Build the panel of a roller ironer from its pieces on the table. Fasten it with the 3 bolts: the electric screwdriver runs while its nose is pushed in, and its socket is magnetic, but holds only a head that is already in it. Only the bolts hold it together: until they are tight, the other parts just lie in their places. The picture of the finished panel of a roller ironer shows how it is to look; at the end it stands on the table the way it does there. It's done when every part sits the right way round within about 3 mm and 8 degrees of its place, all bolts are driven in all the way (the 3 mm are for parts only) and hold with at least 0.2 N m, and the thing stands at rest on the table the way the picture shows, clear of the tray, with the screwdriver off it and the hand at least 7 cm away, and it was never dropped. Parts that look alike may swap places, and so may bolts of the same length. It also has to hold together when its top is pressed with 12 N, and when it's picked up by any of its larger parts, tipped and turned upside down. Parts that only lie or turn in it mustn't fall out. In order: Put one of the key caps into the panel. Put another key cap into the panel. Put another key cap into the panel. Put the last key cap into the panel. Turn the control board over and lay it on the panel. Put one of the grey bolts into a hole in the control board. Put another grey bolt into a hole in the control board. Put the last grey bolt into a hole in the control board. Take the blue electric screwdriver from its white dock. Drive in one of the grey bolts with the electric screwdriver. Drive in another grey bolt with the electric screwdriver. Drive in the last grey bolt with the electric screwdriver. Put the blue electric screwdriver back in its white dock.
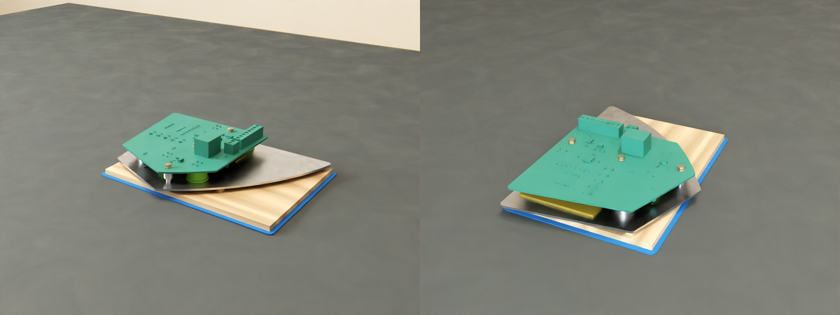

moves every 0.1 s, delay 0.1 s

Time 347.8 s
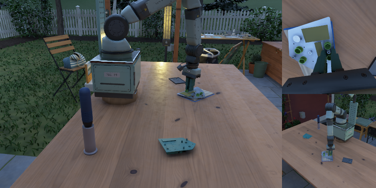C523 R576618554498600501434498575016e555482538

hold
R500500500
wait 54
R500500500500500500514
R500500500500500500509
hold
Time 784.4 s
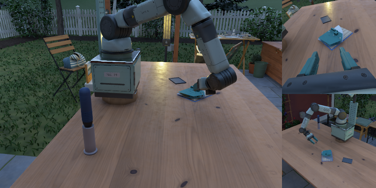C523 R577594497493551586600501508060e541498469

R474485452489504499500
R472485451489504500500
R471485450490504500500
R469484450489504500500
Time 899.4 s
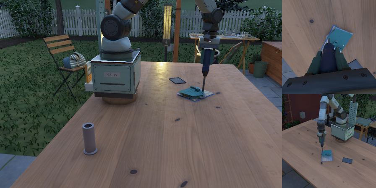C523 R590574534500600501403499523036e535459511

R500502500
R500501500
R501501500
hold
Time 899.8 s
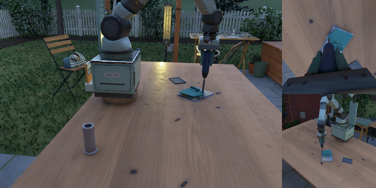C523 R590576534500600501403499523036e536460511

R501499501
R500499501
hold
R500500500
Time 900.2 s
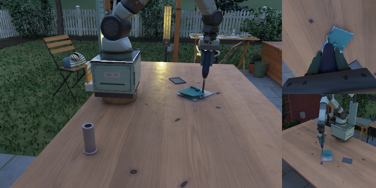C523 R590576534499600501403499523036e536460511

R500500500
R499501500
R499502500500500499500
R499503500
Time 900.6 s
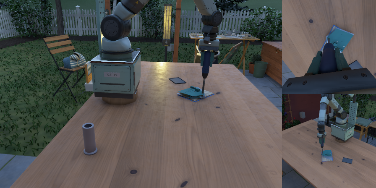C523 R590576534500600501403499523036e537460511

R500504500
R500505499
R500506499
R500506499
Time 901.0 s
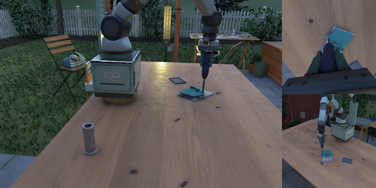C523 R590577534500600501403500523036e537460511

hold
R500505500
hold
hold
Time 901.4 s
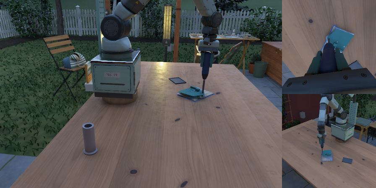C523 R590577534500600501403500523036e537461511

hold
hold
hold
hold
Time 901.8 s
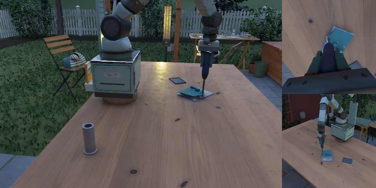C523 R590578534500600501403500523036e537461511

hold
hold
hold
hold
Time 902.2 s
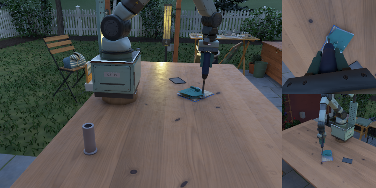C523 R590578534500600501403500523036e537461511

hold
hold
hold
hold
